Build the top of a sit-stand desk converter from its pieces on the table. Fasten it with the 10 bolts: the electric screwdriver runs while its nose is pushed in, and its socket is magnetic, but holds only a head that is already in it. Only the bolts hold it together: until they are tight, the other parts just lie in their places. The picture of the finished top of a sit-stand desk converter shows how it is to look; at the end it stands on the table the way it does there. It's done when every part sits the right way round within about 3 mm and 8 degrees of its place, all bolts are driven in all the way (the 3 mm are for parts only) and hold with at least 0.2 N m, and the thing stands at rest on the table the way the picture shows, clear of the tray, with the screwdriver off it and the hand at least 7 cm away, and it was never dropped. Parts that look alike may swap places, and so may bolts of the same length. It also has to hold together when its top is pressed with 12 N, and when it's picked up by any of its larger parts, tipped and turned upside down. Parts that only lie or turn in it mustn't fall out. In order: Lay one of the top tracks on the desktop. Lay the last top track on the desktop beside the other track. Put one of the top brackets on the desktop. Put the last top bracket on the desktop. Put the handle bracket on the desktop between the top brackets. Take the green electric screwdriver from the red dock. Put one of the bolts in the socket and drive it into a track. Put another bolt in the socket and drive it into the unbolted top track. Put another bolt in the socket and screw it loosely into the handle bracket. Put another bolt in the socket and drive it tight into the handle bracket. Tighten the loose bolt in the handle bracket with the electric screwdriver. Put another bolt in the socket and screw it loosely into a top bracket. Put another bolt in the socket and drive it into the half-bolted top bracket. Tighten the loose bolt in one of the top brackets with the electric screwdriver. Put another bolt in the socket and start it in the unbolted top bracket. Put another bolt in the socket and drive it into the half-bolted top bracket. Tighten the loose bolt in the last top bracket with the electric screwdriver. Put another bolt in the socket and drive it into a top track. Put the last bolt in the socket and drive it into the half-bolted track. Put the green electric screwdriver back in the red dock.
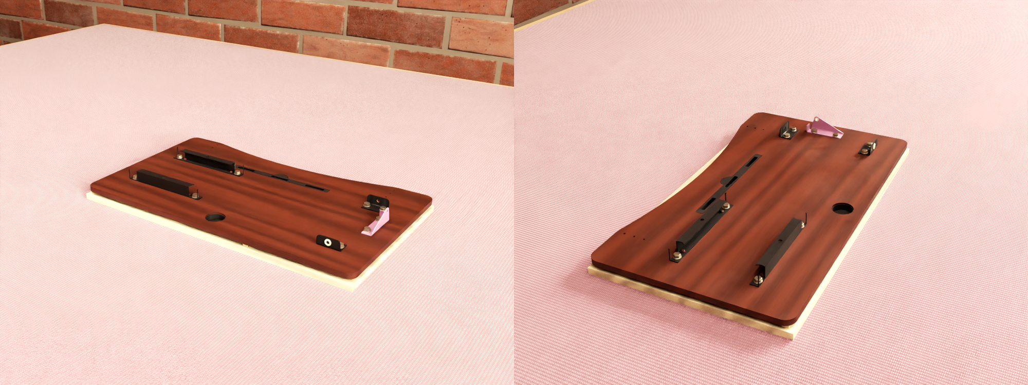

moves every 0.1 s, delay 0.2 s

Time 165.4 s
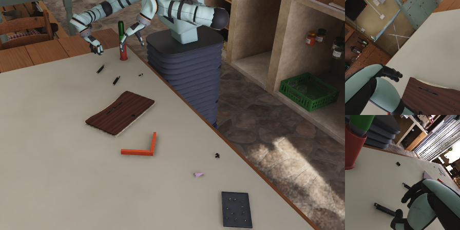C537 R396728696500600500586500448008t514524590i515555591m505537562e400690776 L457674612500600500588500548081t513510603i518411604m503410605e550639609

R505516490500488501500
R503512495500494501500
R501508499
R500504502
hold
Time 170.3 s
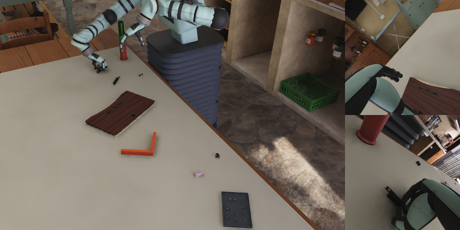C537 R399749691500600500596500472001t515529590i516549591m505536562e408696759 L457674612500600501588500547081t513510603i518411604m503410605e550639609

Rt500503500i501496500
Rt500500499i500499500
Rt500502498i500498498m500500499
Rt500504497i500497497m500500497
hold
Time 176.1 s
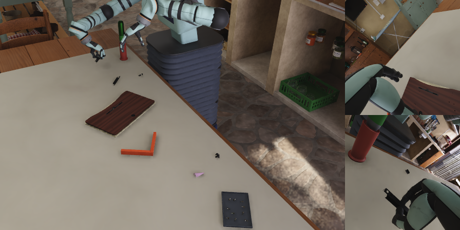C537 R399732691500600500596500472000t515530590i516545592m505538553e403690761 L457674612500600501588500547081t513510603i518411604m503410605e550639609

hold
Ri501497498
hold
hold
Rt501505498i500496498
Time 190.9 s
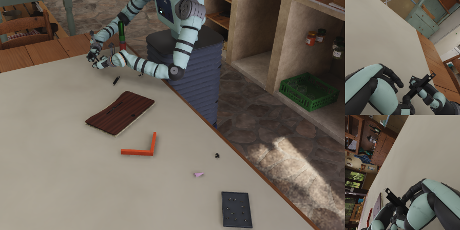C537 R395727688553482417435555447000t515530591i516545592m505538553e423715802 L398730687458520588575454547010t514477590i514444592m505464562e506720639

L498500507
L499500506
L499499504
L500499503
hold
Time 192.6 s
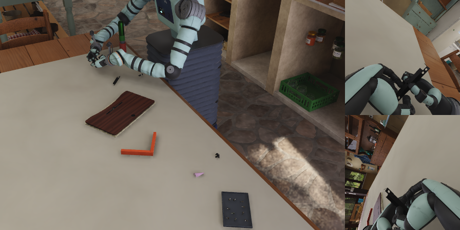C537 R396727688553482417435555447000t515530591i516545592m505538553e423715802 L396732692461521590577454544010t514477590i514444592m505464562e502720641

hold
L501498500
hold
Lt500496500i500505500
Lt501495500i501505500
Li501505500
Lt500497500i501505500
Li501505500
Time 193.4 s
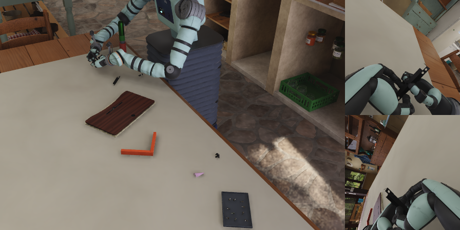C537 R396727688553483417435555447000t515530591i516545592m505538553e423715802 L396732692461521590577454544006t514475591i515448592m506464562e501720642

Li501505500
Lt500498500i500505500
Lt500496500i499500500
Lt500500499i500501499
Lt500498498i501504497m500500499
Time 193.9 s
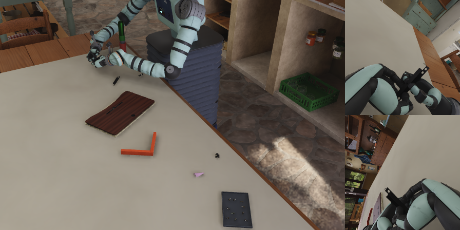C537 R396727688553482417435555447000t515530591i516545592m505538553e423715802 L396732692461521590577454544000t515471591i516454593m506464562e501720642

Lt500499499m500500498
Lm500500497
Lm500500497
hold
Lm500500498
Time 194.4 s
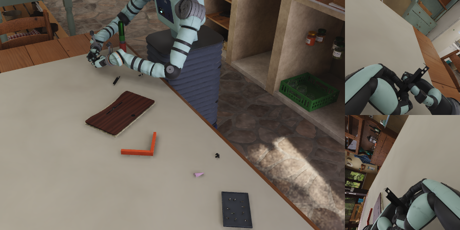C537 R396727688553482417435555447000t515530591i516545592m505538553e423715802 L396732692461521590577454544000t514470590i516455592m506464559e501720642

Rt501504498i500497499 Lm500499498
Rt500501499i500499499
Rt500499500i500501500
Rt500499500
Rt500498500i500502500 Lt500498499i500503499
Rt500497500i500503500
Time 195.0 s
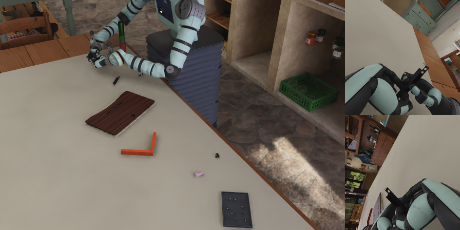C537 R396727689553482417435555447000t515529591i516546592m505538553e423715802 L396732692461521590577454544000t514471590i516455592m506463556e501720642

Rt500494500i499507500m500500501
Rm500499505
Rt500498500m500498506 Li501503498
Rt500501500m500499506
Ri500501500m500500505
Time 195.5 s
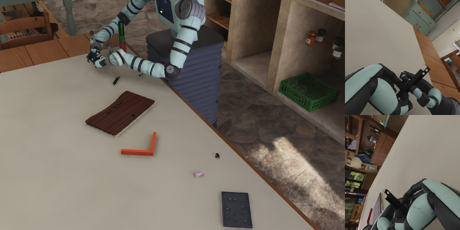C537 R396727688553482417435555447008t515524591i515553592m505537556e423715802 L396732692461521590577454544000t514470590i516456592m506463556e501720642

Li500503499
hold
hold
Rm500500501 Lt501497499
hold
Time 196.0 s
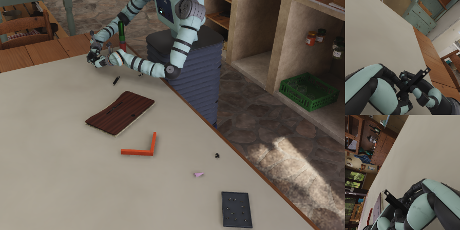C537 R396727688553482417435555447007t515525591i515554592m505536562e423715802 L396732692461521590577454544000t514471590i516456592m506463556e501720642

R501499501
R499499503
R497499505
R495500509
R494501513
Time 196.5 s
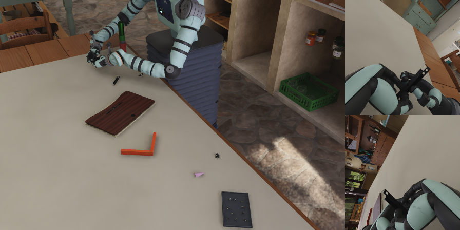C537 R395728689553482417435555447007t515525591i515554592m505536562e423715802 L396732692461521590577454544000t515470590i516456592m506463556e501720642

R492502516
R490502518
R490502516
R492501513
R495500510
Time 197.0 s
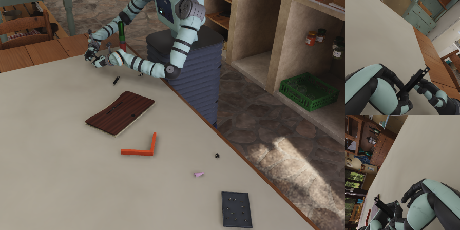C537 R390729697553482417435554447007t515525591i515554592m505536562e425716805 L396732692461521590577454544000t515470590i516456592m506463556e501720642

R498500506
R499499503
hold
hold
hold
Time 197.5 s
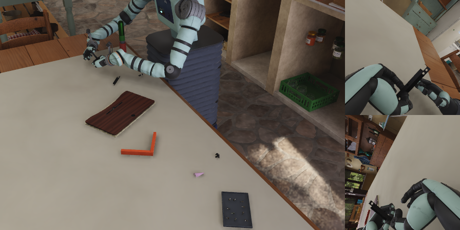C537 R387730701553482417435554447007t515525591i515554592m505536562e426715807 L396732692461521590577454544000t515470590i516456592m506463556e501720642

hold
hold
Lt500498499
hold
Li501503498
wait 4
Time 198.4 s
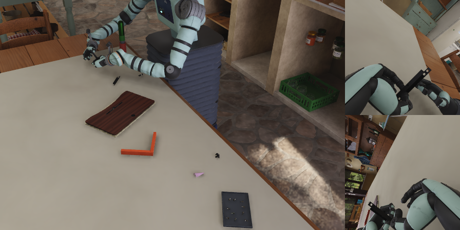C537 R387730701553482417435554447007t515525591i515554592m505536562e426715807 L396732692461521590577454544000t514471590i516456592m506463556e501720642

hold
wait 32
R501495502502500502500 L503498496499499498500t501498500
R500490506505500505500 L505498490499499496500
R498482513509500511500 L508497481498498492500
R497475519514499516500 L511495472496496487500
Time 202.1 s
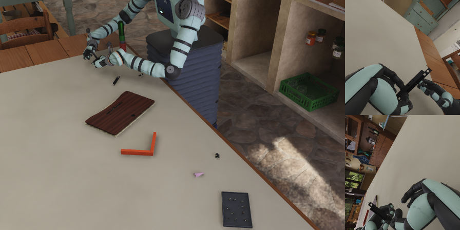C537 R387729702554485417434554448007t515525591i515554592m505536562e425715808 L396732691461523589575453545000t515471590i516456592m506463556e502720641

R496469523518498520500 L515495464495495483500
R495464526520498524500 L518495458495495481500
R495462527522497525500 L518495455494494480500
R496462527523496524500 L518495454494492480500
R496462527523495524500 L518496454493491480500
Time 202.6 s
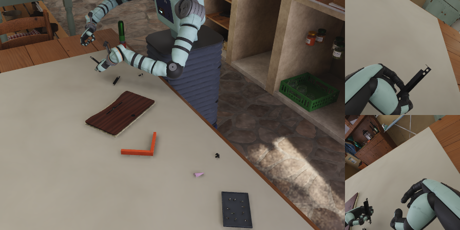C537 R384716714552531421417541462007t515525591i515554592m505536562e413688823 L403731672463541583555438555000t515471590i516456592m506463556e504712630

R495462526524493524500 L518496454493491481500
R495463525524492523500 L518496455493490481500t500497499
R496463525525492522500 L518497455493489482500
R497463526526491521500 L518497455493488482500
R497464525526490520500 L518497455492488483500
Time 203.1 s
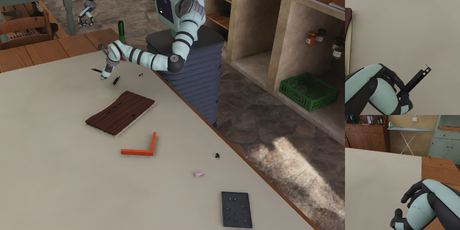C537 R380697730532581451408516465007t515525591i515554592m505536562e411658831 L413730647467563571520432570000t515470590i516456592m506463556e505696616

R497468523524490518500 L518498455492487483500
R498473520521492515500 L518498455492486484500
R499480515516494510500 L517497456492486485500
R500486510511496506500 L517497456491486485500
R500492506506497504500 L517497455491485486500e492488499
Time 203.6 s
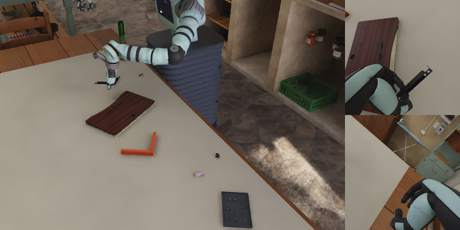C537 R377681744505600493411501454007t515525591i515554592m505536562e412644831 L423731621474581553481442579000t514470590i516456592m506463556e505682610

L517497455490484487500
R501498500501500500500 L518499457490484488500
L518500457490483489500
R501499500 L518502457489483489500
L518503457489483490500
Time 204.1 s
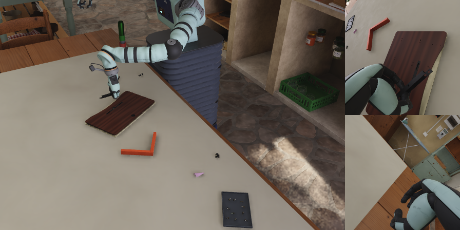C537 R377679746500600501412501452007t515525591i515554592m505536562e412643830 L432731596483593532445464576000t514470590i516456592m506463556e502675608

L516505459489483492500
L515507462489484493500
L513510470491488494500
L509513479493491496500
L506514488496495498500
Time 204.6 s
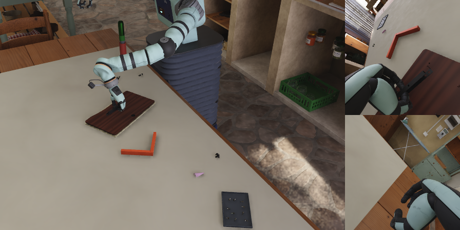C537 R377679746500600501412501452007t515525591i515554592m505536562e412643830 L441734573492599511420487559000t514470590i516456592m506463556e494674611

L504513495498498499500
L502510499
L501506501499500500500
L501502501
L501500501
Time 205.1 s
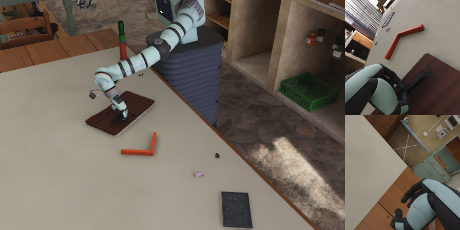C537 R377679746500600501412501452007t515525591i515554592m505536562e412643830 L443742568495600506416493553000t514470590i516456592m506463556e488677615

hold
hold
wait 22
L502500501499498500500
L502502501498495500500
L503503501498494501500
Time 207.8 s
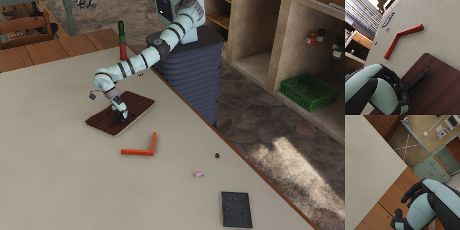C537 R377679746500600501412501452007t515525591i515554592m505536562e412643830 L443743568495600505416493553000t514470590i516456592m506463556e488678616

L503502501498494501500
L502501501498496500500
hold
hold
hold
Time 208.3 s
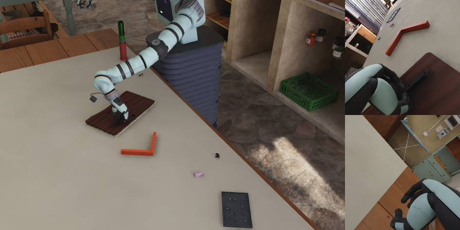C537 R377679746500600501412501452007t515525591i515554592m505536562e412643830 L443745567494600501411494546000t514470590i516456592m506463556e485679618

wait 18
L502498502
L503498502501499501500
L502498501502499500500
L501499500504500498500
L502498501504500498500
hold
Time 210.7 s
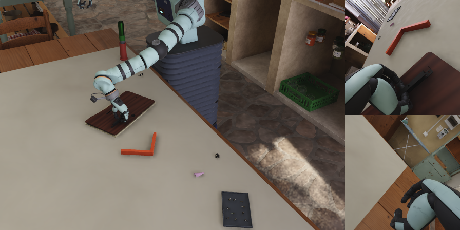C537 R377679746500600501412501452007t515525591i515554592m505536562e412643830 L443745567494600503411494545000t514470590i516456592m506463556e485679618

L502498502
hold
hold
hold
hold
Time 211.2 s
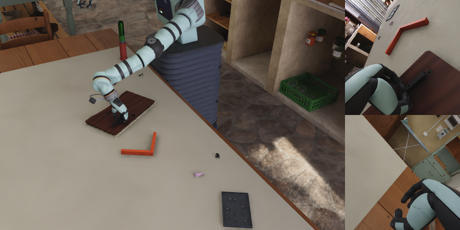C537 R377679746500600501412501452007t515525591i515554592m505536562e412643830 L443745567496600507411493545000t514470590i516456591m506463556e481679621

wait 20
Lt500498499i500502499
Lt500502500i499497500m500501502
Lt500506501i499490500m500501504
Lt500509501i498487500m500500502
Lt500508500m500500502
Lt500504499i499494500m500500503
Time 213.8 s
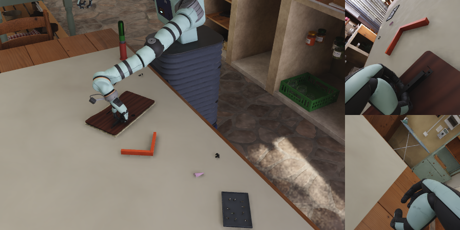C537 R377679746500600501412501452007t515525591i515554592m505536562e412643830 L443745567496600506411494545001t514472591i516453591m506464558e481679621

hold
hold
hold
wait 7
L501497502
L500495503
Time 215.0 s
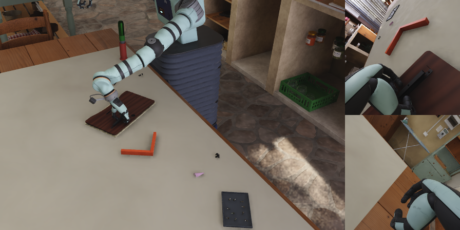C537 R377679746500600501412501452007t515525591i515554592m505536562e412643830 L443745567496600506411494545013t514479590i514442592m506464562e481679621

L500492503
L501487502
L501483502
L501481502
L502482501
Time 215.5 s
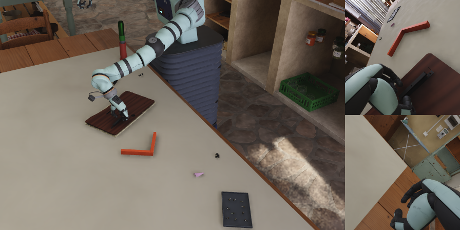C537 R377679746500600501412501452007t515525591i515554592m505536562e412643830 L442741568496600506411494545013t514479590i514442592m506464562e482678620

L502486501
L502491502
hold
L502498501
hold
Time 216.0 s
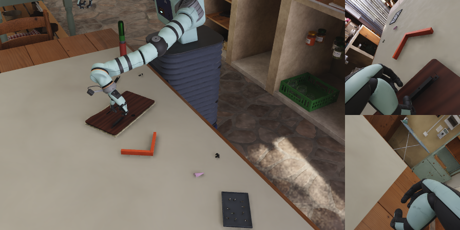C537 R377679746500600501412501452007t515525591i515554592m505536562e412643830 L442735568496600506411494545013t514479590i514442592m506464562e485675616

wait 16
Lt500498500i500502500
L501502502499501499500i500502499
L501506502498502498500t500494499i501506498m500500498
L501509502497503498500t501491497i502509496m500500497
L501511502496503498500i501507497
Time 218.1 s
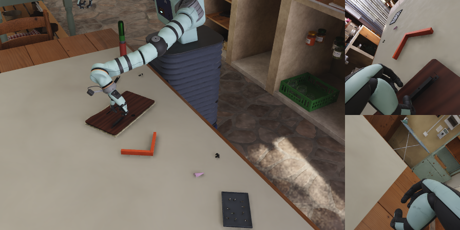C537 R377679746500600501412501452007t515525591i515554592m505536562e412643830 L442735568497600506411494545012t514478590i514443591m506464562e484675617

L501511502497502499500t500504501i499496502m500500502
L501511501498502499500m500500502
L501509501
L502506501m500500501
L502503502
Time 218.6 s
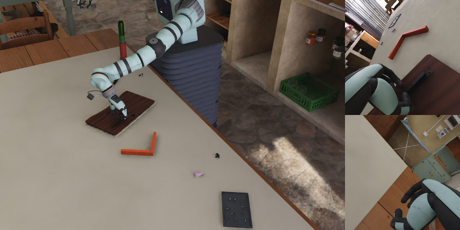C537 R377679746500600501412501452007t515525591i515554592m505536562e412643830 L442742568500600501413500549007t515475589i515446591m506464561e482679620

L502501502
hold
L502499501
hold
hold
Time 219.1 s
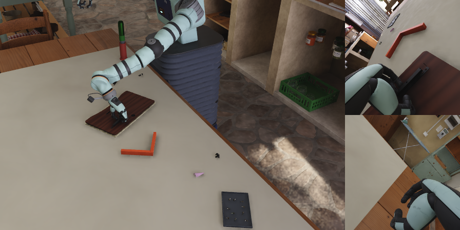C537 R377679746500600501412501452007t515525591i515554592m505536562e412643830 L442745568501600501413500550011t515477590i514444591m506464562e481680621

hold
hold
L502499502500499501500
L502500502
L502500502
L502500502
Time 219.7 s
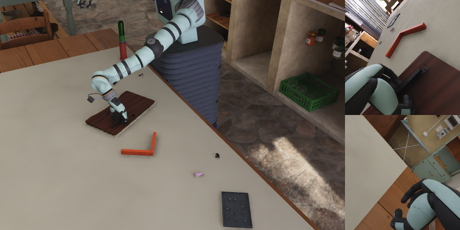C537 R377679746500600501412501452007t515525591i515554592m505536562e412643830 L442745568500600501413500549011t515477590i514444591m506464562e480680622

hold
Li500500501
L502500502
hold
Li500500502
Le499505502
Lt500496500i500503501
Li500505500
